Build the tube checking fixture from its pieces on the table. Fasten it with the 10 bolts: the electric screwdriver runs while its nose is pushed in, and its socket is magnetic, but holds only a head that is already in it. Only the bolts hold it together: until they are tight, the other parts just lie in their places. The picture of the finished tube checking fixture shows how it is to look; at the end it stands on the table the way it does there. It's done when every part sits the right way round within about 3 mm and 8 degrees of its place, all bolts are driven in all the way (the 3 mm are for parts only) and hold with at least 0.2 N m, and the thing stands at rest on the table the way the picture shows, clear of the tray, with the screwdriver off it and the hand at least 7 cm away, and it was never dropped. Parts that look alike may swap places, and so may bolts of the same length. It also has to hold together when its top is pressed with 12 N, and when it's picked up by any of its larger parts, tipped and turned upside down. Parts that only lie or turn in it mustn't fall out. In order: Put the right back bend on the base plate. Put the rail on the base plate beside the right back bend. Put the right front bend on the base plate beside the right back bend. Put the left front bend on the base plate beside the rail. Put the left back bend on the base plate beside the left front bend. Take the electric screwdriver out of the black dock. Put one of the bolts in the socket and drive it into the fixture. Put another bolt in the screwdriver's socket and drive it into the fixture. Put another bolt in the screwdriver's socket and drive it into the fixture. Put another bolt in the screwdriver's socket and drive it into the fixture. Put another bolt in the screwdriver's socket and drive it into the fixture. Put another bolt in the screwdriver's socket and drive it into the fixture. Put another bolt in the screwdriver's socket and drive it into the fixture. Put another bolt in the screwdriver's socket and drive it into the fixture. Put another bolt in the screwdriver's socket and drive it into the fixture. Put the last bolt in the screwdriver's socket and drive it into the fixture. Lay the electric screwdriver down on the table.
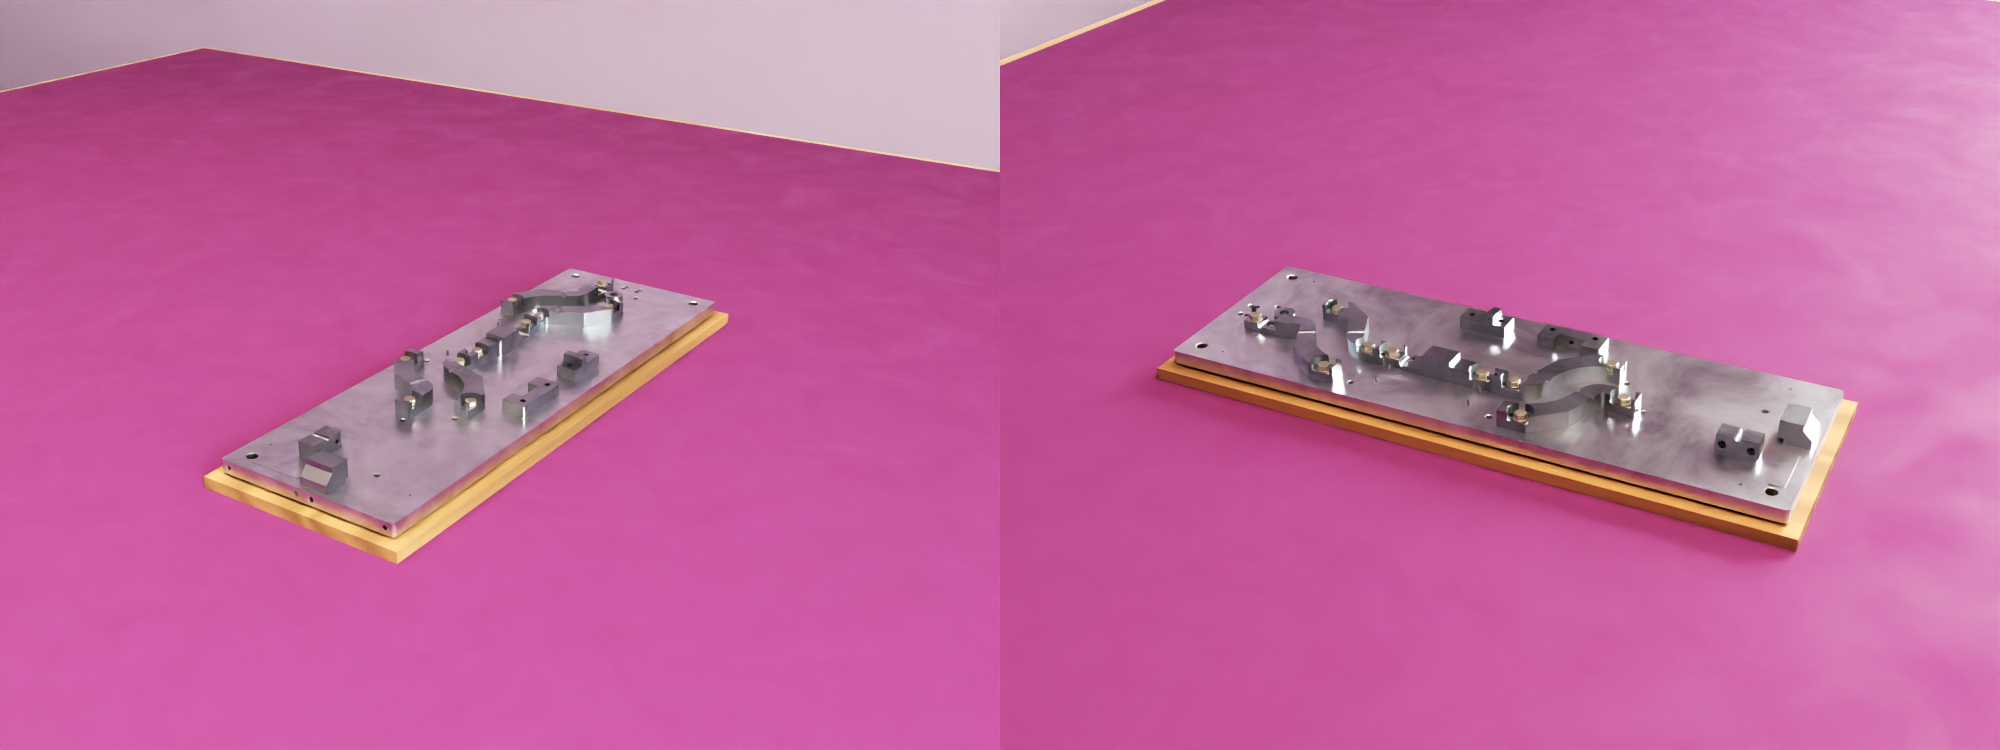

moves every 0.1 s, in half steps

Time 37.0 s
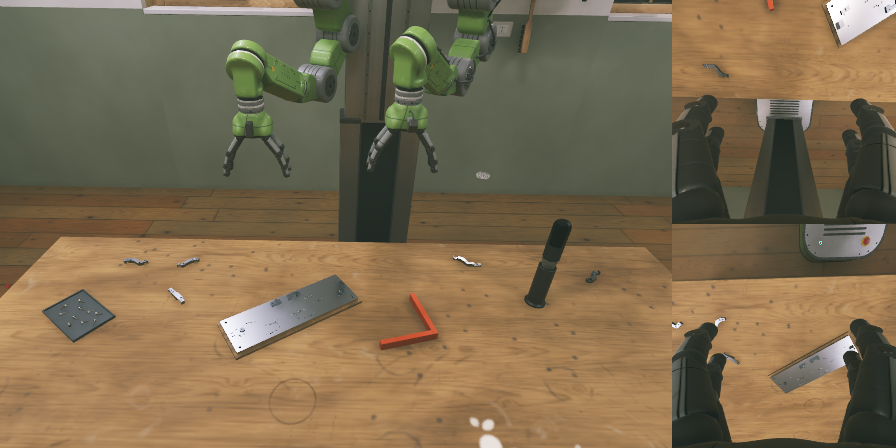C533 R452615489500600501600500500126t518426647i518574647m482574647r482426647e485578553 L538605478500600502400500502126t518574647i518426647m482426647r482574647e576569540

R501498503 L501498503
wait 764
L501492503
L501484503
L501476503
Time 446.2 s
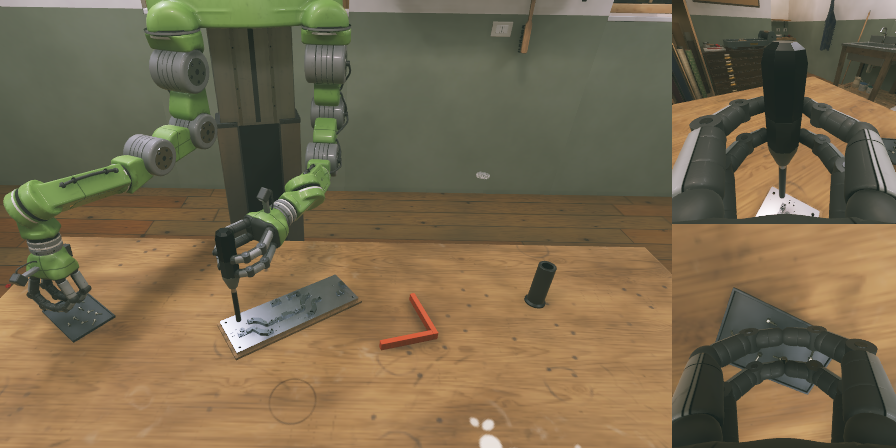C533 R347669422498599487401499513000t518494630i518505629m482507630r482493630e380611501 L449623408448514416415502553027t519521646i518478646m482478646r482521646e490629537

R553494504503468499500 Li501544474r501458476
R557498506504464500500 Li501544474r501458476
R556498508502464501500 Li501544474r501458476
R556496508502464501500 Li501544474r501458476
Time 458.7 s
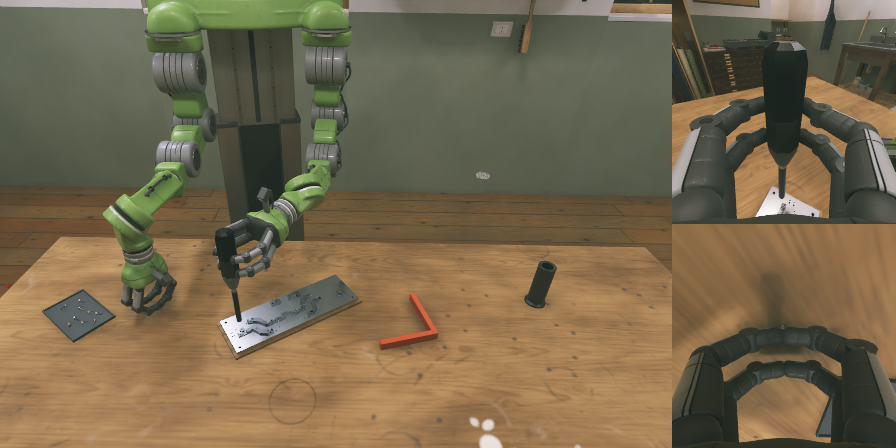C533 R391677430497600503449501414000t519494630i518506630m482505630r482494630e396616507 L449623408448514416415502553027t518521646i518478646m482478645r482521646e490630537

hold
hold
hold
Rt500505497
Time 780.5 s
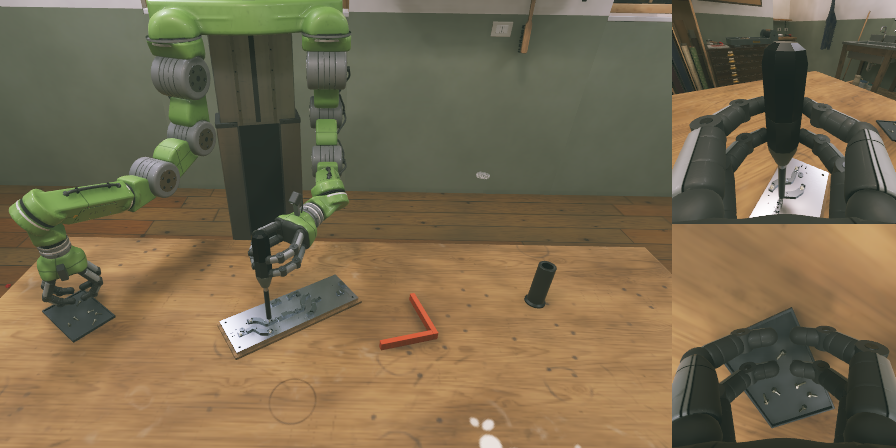C533 R348676437495599509589500546010t518487630i518513631m482513631r482487631e379626501 L463630417448514416415501553027t518521646i518478646m482478646r482521646e493635547

R507498503503564499500 Li502544474m501543474r502458476
R507498503503562499500 Li502544474m502543474r502458476
R505498504504554502500 Li502544474m502543474r502458476
R504498506504546502500 Li502544474m502543474r502458476
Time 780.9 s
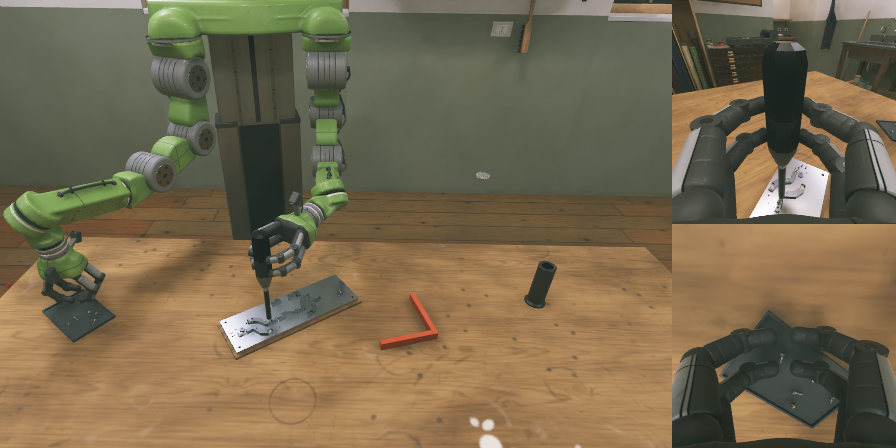C533 R350676437500599513600499502010t518487630i518513631m482513631r482487631e378622500 L463630417448514416415501553027t518521646i518478646m482478646r482521646e493635547

R503496503502534501500 Li502544474m502543474r502458476
R504496502502522501500 Li502544474m502543474r502458476
Li502544474m502543474r502458476
R501498503500502500500 Li502544474m502543475r502458476
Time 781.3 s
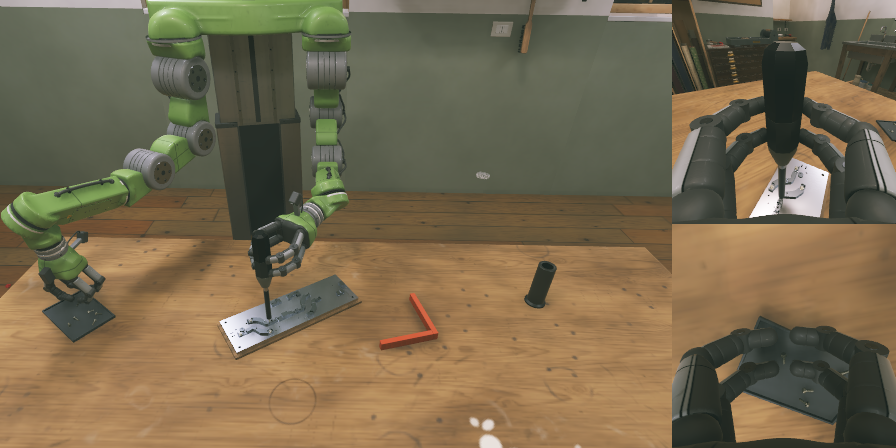C533 R350676437502599514599500484010t518487630i518513631m482513631r482487631e378620499 L463630417448514416415501553027t518521646i518478646m482478646r482521646e493635547

Li502544474m502543475r502458476
Li502544474m502543474r502458476
Li502544474m502543474r502458476
Li502544474m502543474r502458476
Li502544474m502543475r502458476
Li502544474m502543475r502458476
Li502544474m502543474r502458476
Li502544474m502543474r502458476
Li502544474m502543474r502458476
Li502544474m502543475r502458476
Li502544474m502543475r502458476
Li502544474m502543475r502458476
Li502544474m502543474r502458476
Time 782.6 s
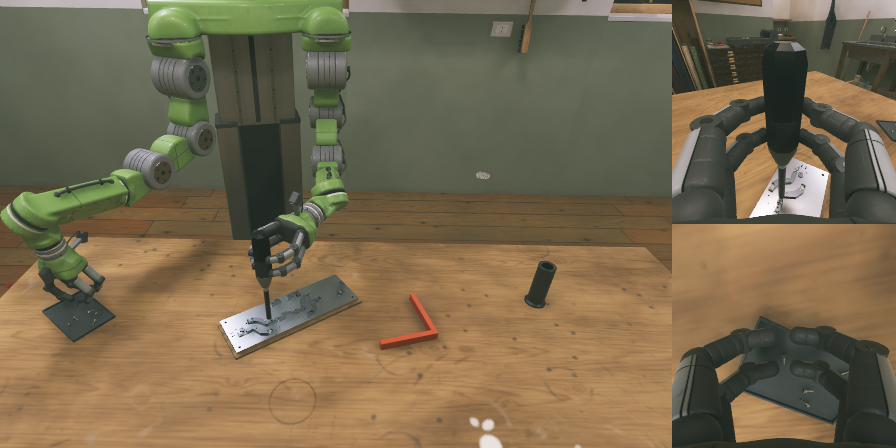C533 R350676437502599514599500484010t518487630i518513631m482513631r482487631e378620499 L463630417448514416415501553027t518521646i518478646m482478646r482521646e493635547

Li502544474m502543474r502458476
Li502544474m502543475r502458476
Li502544474m502543475r502458476
Li502544474m502543475r502458476
Li502544474m502543474r502458476
Li502544474m502543474r502458476
Li502544474m502543475r502458476
Li502544474m502543475r502458476
Li502544474m502543475r502458476
Lt499471486i502544474m502543474r502458476
Li502544474m502543474r502458476
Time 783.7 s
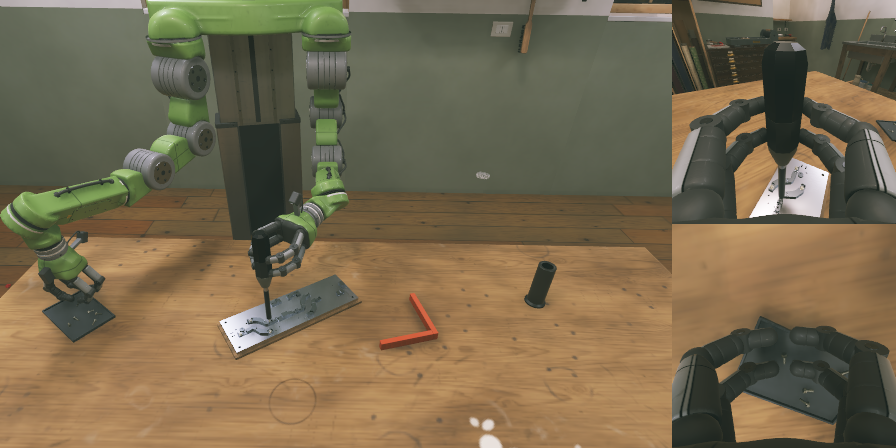C533 R350676437502599514599500484010t518487630i518513631m482513631r482487631e378620499 L463630417448514416415501553027t518521646i518478646m482478646r482521646e493635547

Li502544474m502543474r502458476
Li502544474m502543474r502459476
Li502544474m502543474r502459476
Li502544474m502543474r502459476
Li501544474m501543474r502459476
Li501544474m501543474r501459476
Lt501471486i501544474m501543474r501459476
Li501544474m501543474r501459476
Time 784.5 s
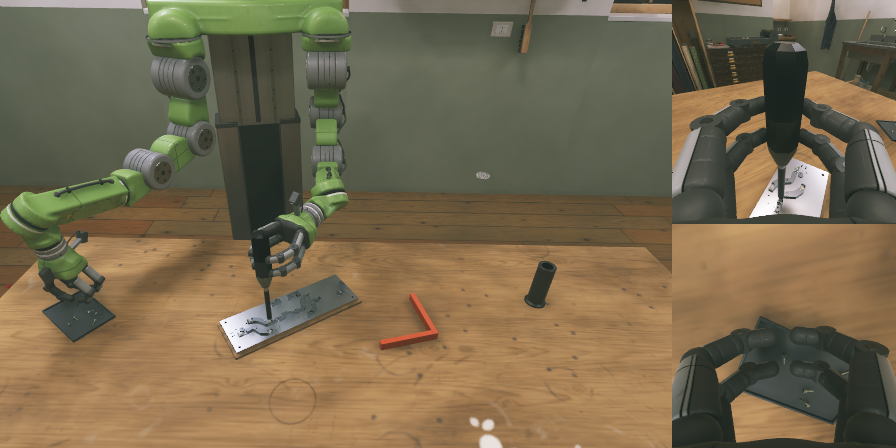C533 R350676437502599514599500484010t518487630i518513631m482513631r482487631e378620499 L463630417448514416415501553027t518521646i518478646m482478646r482521646e493635547

Li501544474m501543474r501459476
Li501544474m501543475r501458476
Li501544474m501543475r501458476
Li501544474m501543475r501458476
Li501544474m501543475r501458476
Li501544474m501543475r501458476
Li501544474m501543475r501458476
Li501544474m501543475r501458476
Li501544474m501543475r501458476
Li501544474m501543475r501458476
Li501544474m501543475r501458476
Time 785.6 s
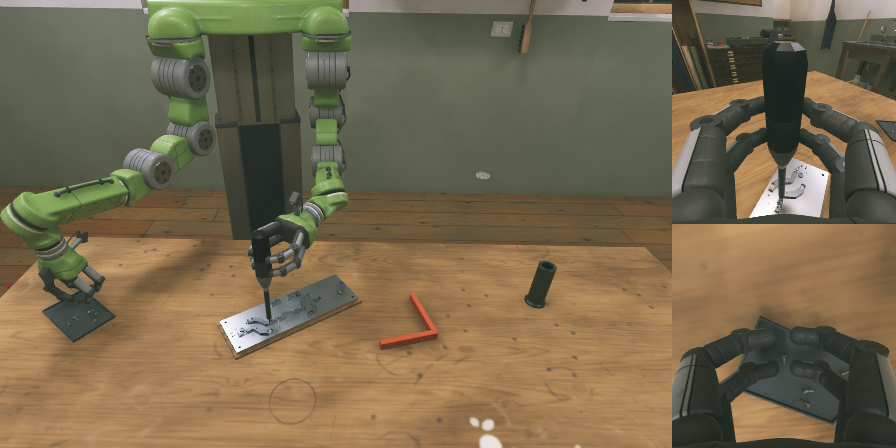C533 R350676437502599514599500484010t518487630i518513631m482513631r482487631e378620499 L463630417448514416415501553027t518521646i518478646m482478646r482521646e493635547

Li501544474m501543475r501458476
Li501544474m501543475r501458476
Li501544474m501543475r501458476
Li501544474m501543475r501458476
Li501544474m501543475r501458476
Li501544474m501543475r501458476
Li501544474m501543475r501458476
Li501544474m501543475r501458476
Li501544474m501543475r501458476
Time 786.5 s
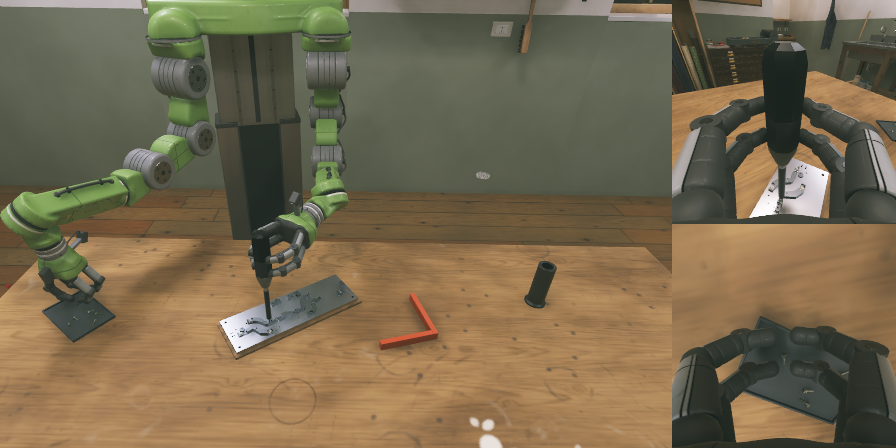C533 R350676437502599514599500484010t518487630i518513631m482513631r482487631e378620499 L463630417448514416415501553027t518521646i518478646m482478646r482521646e493635547

Li501544474m501543475r501458476
Li501544474m501543475r501458476
Li501544474m501543475r501458476
Li501544474m501543475r501458476
Li501544474m501543475r501458476
Li501544474m501543475r501458476
Li501544474m501543475r501458476
Li501544474m501543475r501458476
Li501544474m501543475r501458476
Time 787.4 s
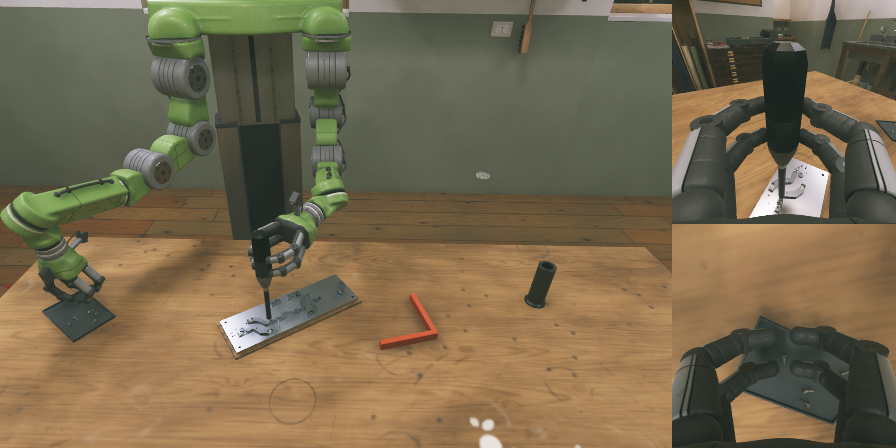C533 R350676437502599514599500484010t518487630i518513631m482513631r482487631e378620499 L463630417448514416415501553027t518521646i518478646m482478646r482521646e493635547

Li501544474m501543475r501458476
Li501544474m501543475r501458476
Li501544474m501543474r501458476
Li501544474m501543474r501458476
Li501544474m501543475r501458476
Li501544474m501543475r501458476
Li501544474m501543475r501458476
Li501544474m501543474r501458476
Li501544474m501543474r501458476
Li501544474m501543475r501458476
Li501544474m501543475r501458476
Li501544474m501543475r501458476
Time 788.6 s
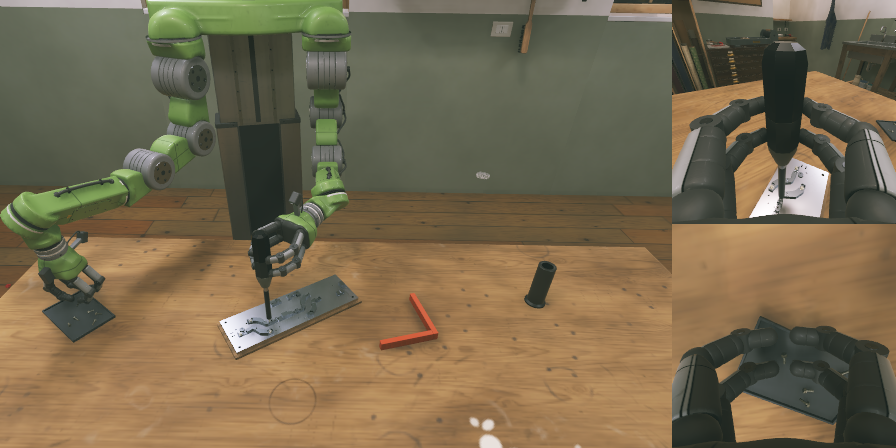C533 R350676437502599514599500484010t518487630i518513631m482513631r482487631e378620499 L463630417448514416415501553027t518521646i518478646m482478646r482521646e493635547

Li501544474m501543474r501458476
Li501544474m501543474r501458476
Li501544474m501543474r501458476
Li501544474m501543475r501458476
Li501544474m501543475r501458476
Li501544474m501543475r501458476
Li501544474m501543474r501458476
Li501544474m501543474r501458476
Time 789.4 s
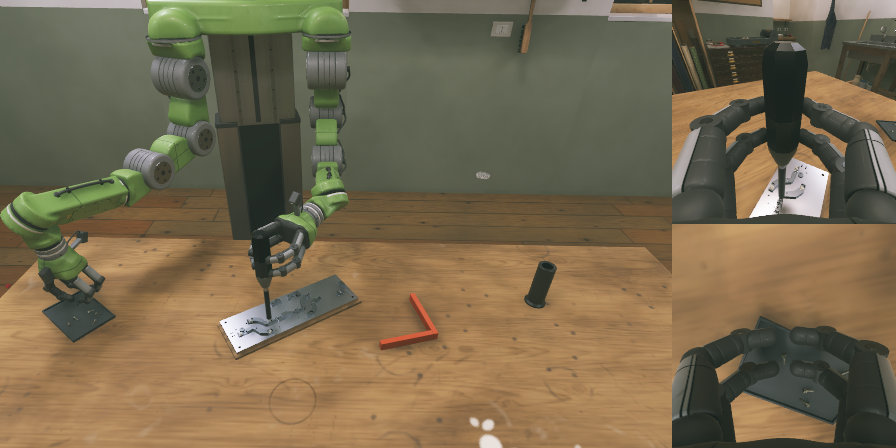C533 R350676437502599514599500484010t518487630i518513631m482513631r482487631e378620499 L463630417448514416415501553027t518521646i518478646m482478646r482521646e493635547

Li501544474m501543474r501458476
Li501544474m501543475r501458476
Li501544474m501543475r501458476
Li501544474m501543474r501458476
Li501544474m501543474r501458476
Li501544474m501543474r501458476
Li501544474m501543475r501458476
Li501544474m501543475r501458476
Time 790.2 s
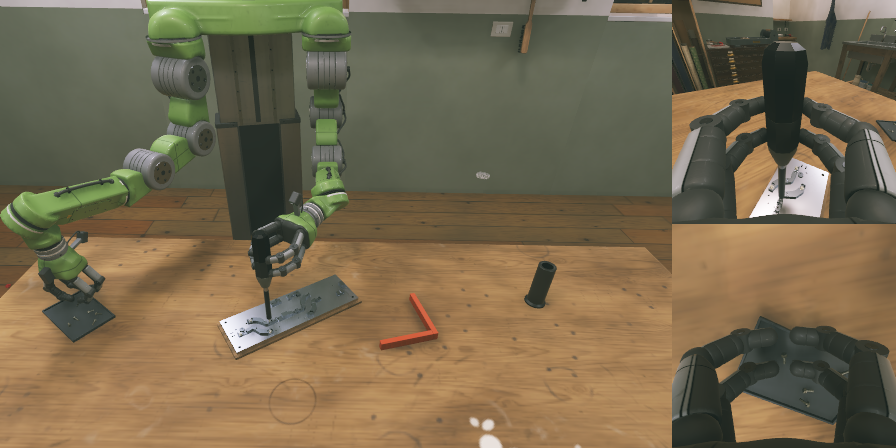C533 R350676437502599514599500484010t518487630i518513631m482513631r482487631e378620499 L463630417448514416415501553027t518521646i518478646m482478646r482521646e493635547

Li501544474m501543474r501458476
Li501544474m501543474r501458476
Li501544474m501543474r501458476
Li501544474m501543475r501458476
Li501544474m501543475r501458476
Li501544474m501543474r501458476
Li501544474m501543474r501458476
R502500501i500499500m500499500 Li501544474m501543474r501458476
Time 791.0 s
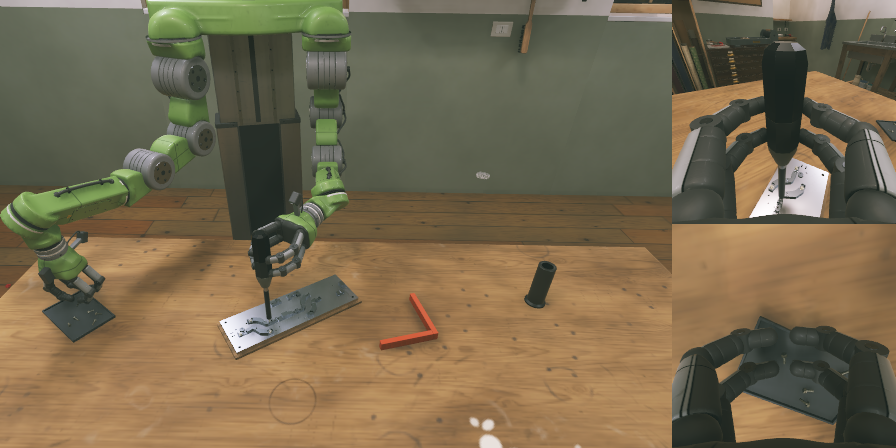C533 R350676437502599514599500484010t518487630i518513631m482513631r482487631e378620499 L463630417448514416415501553027t518521646i518478646m482478646r482521646e493635547

R502504501500498500500 L501498503i501544474m501543475r501458476
R501506503500496500500 L502500501i501544474m501543475r501458476
R501508503 L502504501i501544474m501543474r501458476
R501508503500498500500 L503508503500500500500i501544474m501543474r501458476
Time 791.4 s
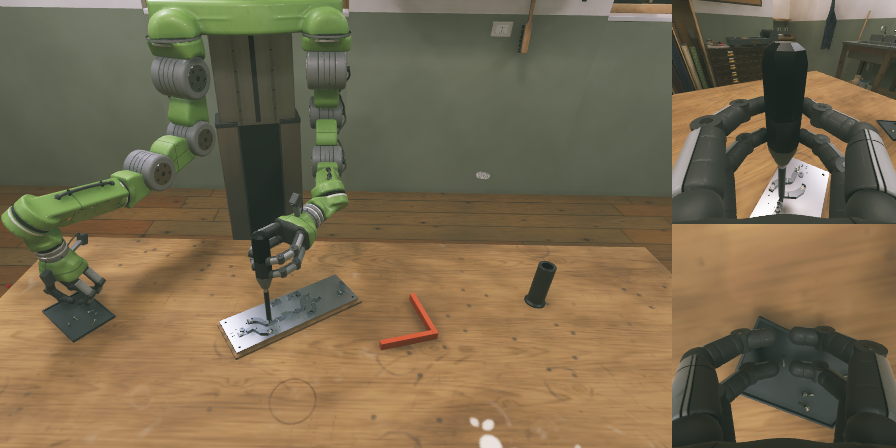C533 R350678437502599514599500486009t518487630i518512631m482512631r482487631e378621499 L463631417448514416415501553027t518521646i518478646m482478646r482521646e493636546

R501506503 L503508503i501544474m501543474r501458476
R501504503 L501506503i501544474m501543475r501458476
L501504503i501544474m501543475r501458476
Li501544474m501543475r501458476
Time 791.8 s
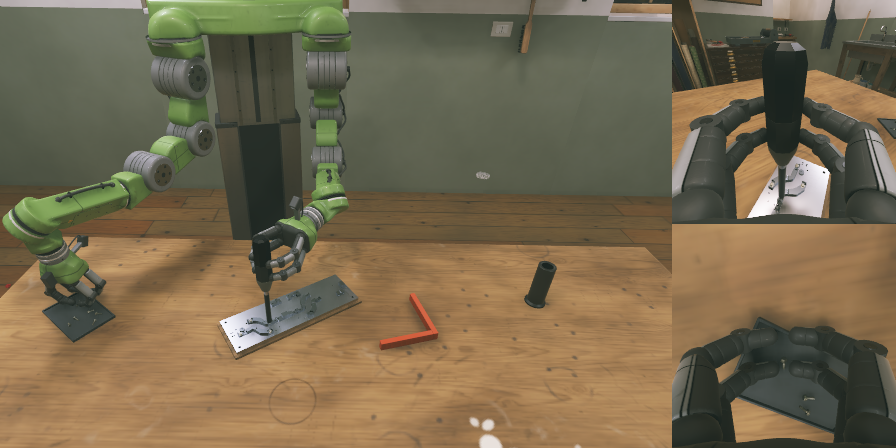C533 R350679437502599514599500487009t518487630i518512631m482512631r482487630e378622499 L463632417448514416415501553027t518521646i518478646m482478646r482521646e493636547

Rm500501500 Li501544474m501543474r501458476
Rt500504500i500496500m500496500r500504500 Li501544474m501543474r501458476
Rt500505500i500495500m500495500r500505500 Li501544474m501543474r501458476
Ri500495500 Li501544474m501543475r501458476
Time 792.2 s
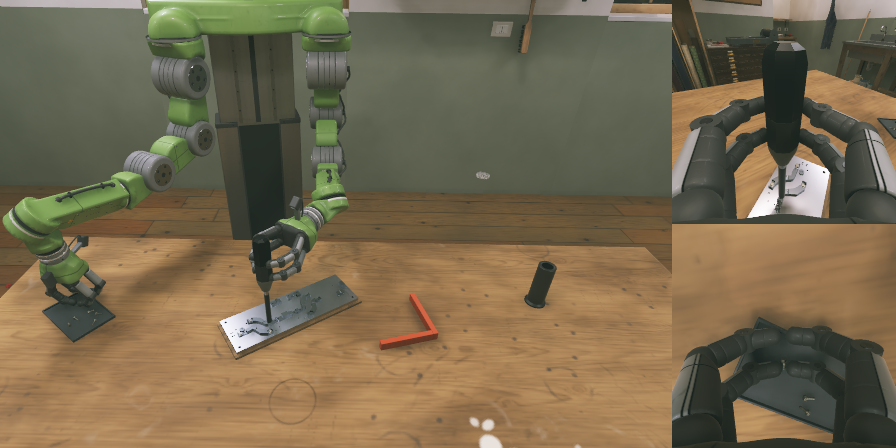C533 R350679437502599514599500486002t518491630i518509631m482509630r482491630e378622499 L463632417448514416415501553027t518521646i518478646m482478646r482521646e493636547

Rt500504500i500495500m500495500r500505500 Li501544474m501543475r501458476
Rt500504500i500496500m500496500r500505500 Li501544474m501543475r501458476
Li501544474m501543474r501458476
Rt500500499i500497498m500498499r500502499 Li501544474m501543474r501458476
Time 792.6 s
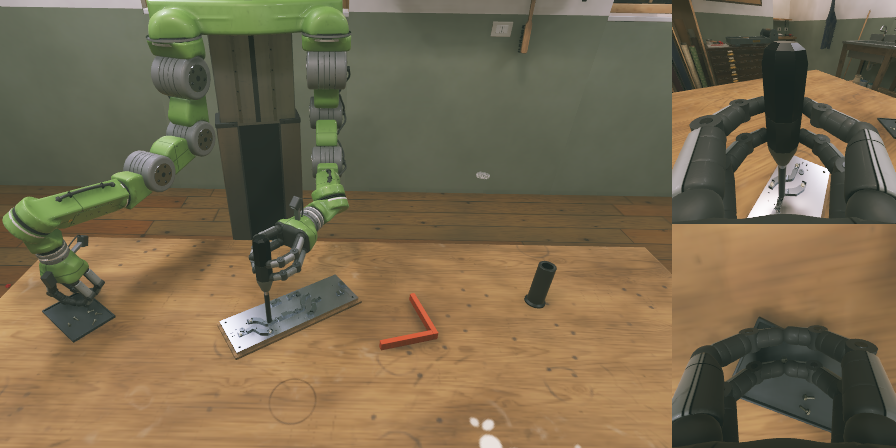C533 R350678437502599514599500486000t518494631i518507632m482507631r482493631e378622499 L463632417448514416415501553027t518521646i518478646m482478646r482521646e493636547

Rt500500498i500496496m500496497r500503497 Li501544474m501543474r501458476
Li501544474m501543475r501458476
R501496503 Li501544474m501543475r501458476
R501492503r500504498 Lt499471487i501544474m501543475r501458476
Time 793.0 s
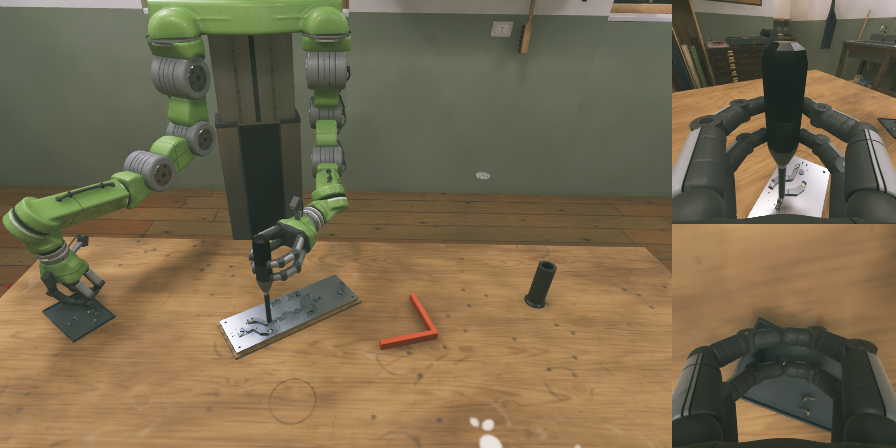C533 R350678437502599514599500486000t518492630i518505630m482506630r482493630e378622499 L463632417448514416415501553027t518521646i518478646m482478646r482521646e493636547

R501488503i500497499 Li501544474m501543474r501458476
R501488503 Li501544474m501543474r501458476
R502488501 Li501544474m501543475r501458476
R502490501 Li501544474m501543475r501458476
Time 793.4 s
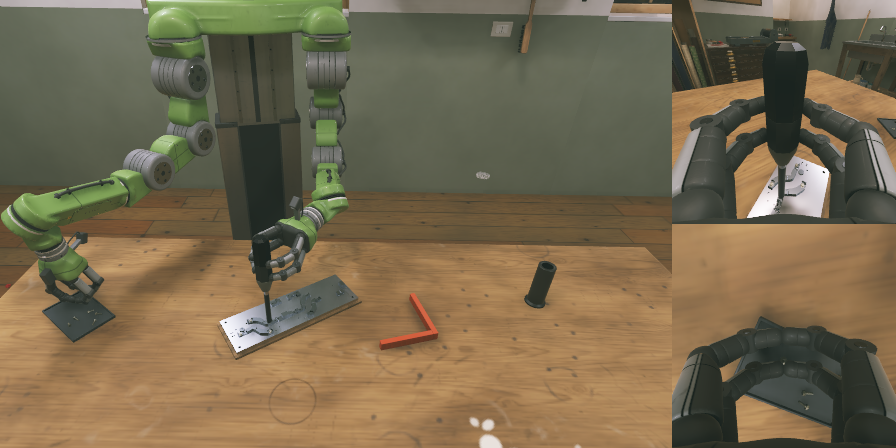C533 R350676437502599514599500487000t518492630i518505630m482506630r482493630e378621499 L463632417448514416415501553027t518521646i518478646m482478646r482521646e493636547

Lt500471486i501544474m501543474r501458476
Li501544474m501543474r501458476
Li501544474m501543474r501458476
Li501544474m501543475r501458476
Li501544474m501543475r501458476
Li501544474m501543475r501458476
Li501544474m501543474r501458476
Li501544474m501543474r501458476
Li501544474m501543474r501458476
Li501544474m501543475r501458476
Li501544474m501543475r501458476
Li501544474m501543474r501458476
Li501544474m501543474r501458476
Li501544474m501543474r501458476
Li501544474m501543474r501458476
Li501544474m501543474r501458476
Li501544474m501543474r501458476
Li501544474m501543474r501458476
Li501544474m501543474r501458476
R501496503 L501502503i501544474m501543474r501458476
R501492503 L501504503i501544474m501543474r501458476
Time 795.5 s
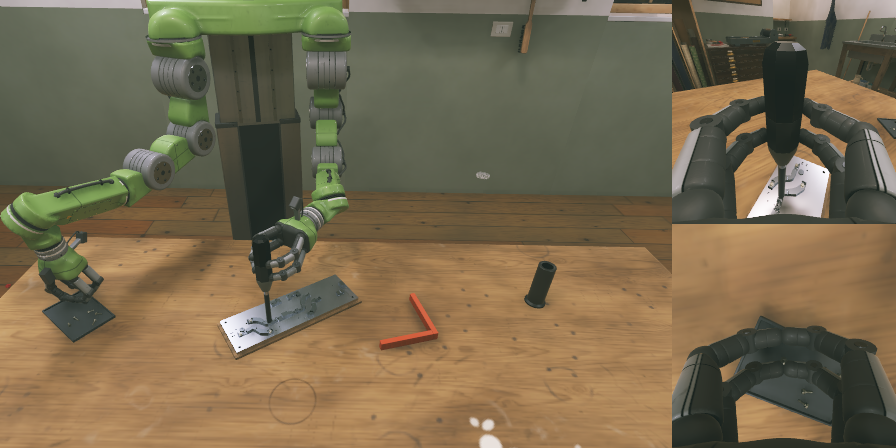C533 R350676437502599514599500487000t518492630i518505630m482506630r482493630e378620499 L463632417448514416415501553027t518521646i518478646m482478645r482521646e493636547

R501486503 L503506503i501544474m501543474r501458476
R504482500499504502500 L504508502i501544474m501543474r501458476
R509478500499508502500 L502510501i501544474m501543474r501458476
R513478500499512502500 L501512503i501544474m501543475r501458476
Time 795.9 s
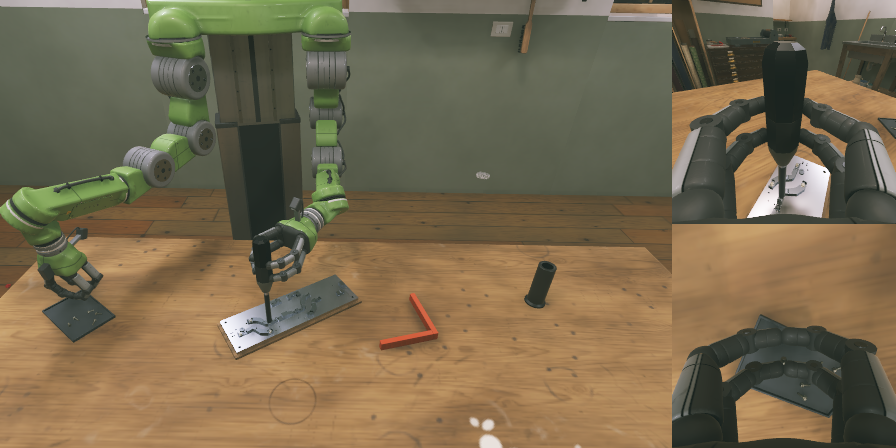C533 R351673437502599514599500484000t518492630i518505630m482506630r482493630e378618499 L463633417448513416415501553027t518521646i518478646m482478645r482521646e493636546

R519478498499518502500 L501512503i501544474m501542475r501458476
R524482496499524502500 Li501544474m501543475r501458476
R527486495497528501500 Li501544474m501543475r501458476
R531492494497530501500e511500505 Li501544474m501543475r501458476
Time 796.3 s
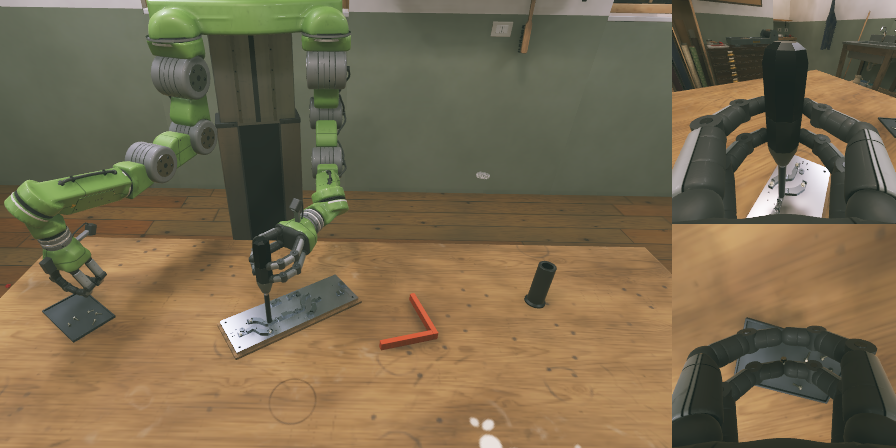C533 R355669435503599512594501467000t518492630i518505630m482506630r482493630e380616500 L463634417448513416415501553027t518521646i518478646m482478645r482521646e493637546

R533498495498534504500 Li501544474m501542475r501458476
R531498494498536504500 Li501544474m501542475r501458476
R533498495497536501500 Li501544474m501542475r501458476
R533498495497534501500 Li501544474m501542475r501458476
